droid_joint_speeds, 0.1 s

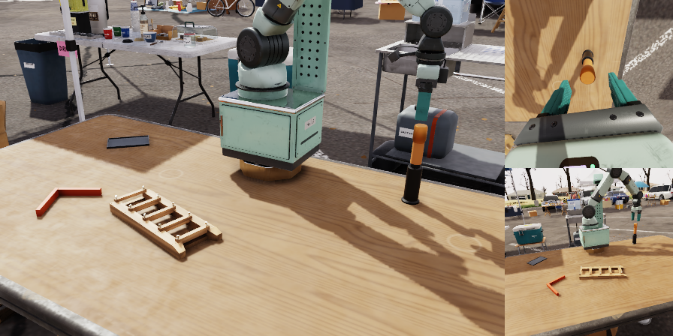R joints -72 31 24 105 -17 47 4, -3 439 257, -1 -1 -100, -98 -19 1, 70. Camera 1232 675 616, -78 -47 -40, -52 86 0

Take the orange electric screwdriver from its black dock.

[-0.03, 0.21, -0.08, -0.03, -0.10, -0.18, 0.03, 0.37]
